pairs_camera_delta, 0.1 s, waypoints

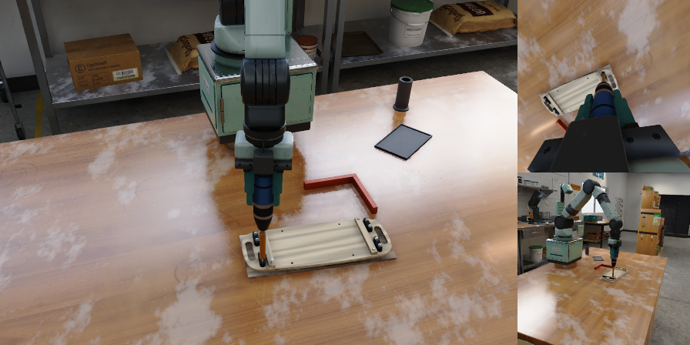R 8 42 945, -1 82 57, -100 -3 3, 36. Camera 1541, 0 -81 -59

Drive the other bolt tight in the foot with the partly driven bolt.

position x=+0 y=+2 z=+1 rotation rx=+0.3 ry=+0.1 rz=-0.1 grip=-9
